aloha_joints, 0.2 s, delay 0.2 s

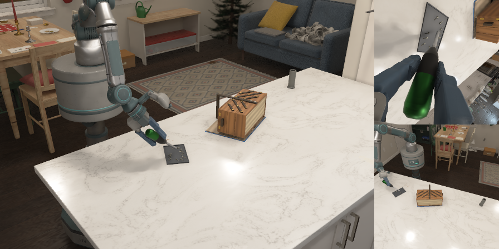R joints 46 56 102 78 38 -56, 543 -315 896, 55 29 -78, 67 40 62, 36. Torso joints 305. Base. Camera 1124 -1556 1674, -31 83 -47, 94 35 -1
[0.802, 0.979, 1.778, 1.357, 0.658, -0.985, 0.40, 0.305, 0.000, 0.000, 0.000]

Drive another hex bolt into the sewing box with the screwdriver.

[0.874, 1.022, 1.793, 1.395, 0.682, -0.624, 0.00, 0.305, 0.000, 0.000, 0.000]
